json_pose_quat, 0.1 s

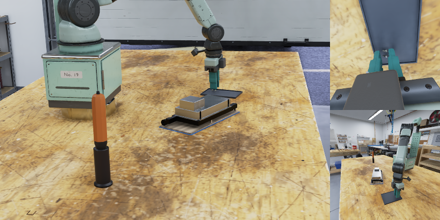R 431 327 30, 3 7 -100, -22 -97 -8, 17. Camera 637 -1728 570, -19 94 -30, 98 19 -2
{"arm": {"position": [0.431, 0.327, 0.030], "rotation": [0.037, -0.993, 0.110, -0.010], "gripper": 0.017}}

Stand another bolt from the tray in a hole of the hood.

{"arm": {"position": [0.430, 0.327, 0.035], "rotation": [0.073, -0.996, 0.035, -0.025], "gripper": 0.014}}
